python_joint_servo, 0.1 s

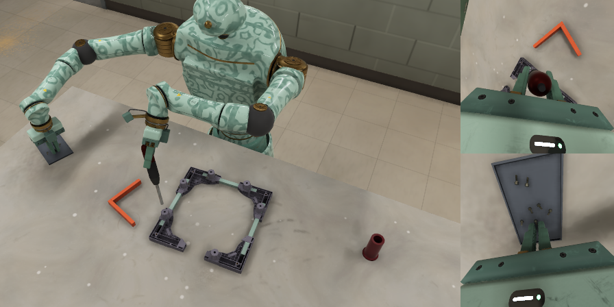R joints 97 62 -89 70 -122 99 88, 575 -495 19, -1 0 -100, -94 34 0, 7. L joints 117 7 -88 93 104 -107 53, 586 -37 193, 51 -3 -86, -79 -41 -46, 32. Torso joints 181. Base. Camera 1201 548 1134, -60 -30 -74, -44 90 0
right.servo_j([1.691, 1.085, -1.550, 1.222, -2.129, 1.721, 1.532])
right.gripper.move(0.007)
left.servo_j([2.037, 0.130, -1.544, 1.616, 1.820, -1.870, 0.926])
left.gripper.move(0.032)
torso.move(0.181)
base.move(0.000, 0.000, 0.000)

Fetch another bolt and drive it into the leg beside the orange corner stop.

right.servo_j([1.680, 1.085, -1.547, 1.223, -2.128, 1.710, 1.545])
right.gripper.move(0.008)
left.servo_j([2.039, 0.130, -1.544, 1.618, 1.821, -1.872, 0.928])
left.gripper.move(0.022)
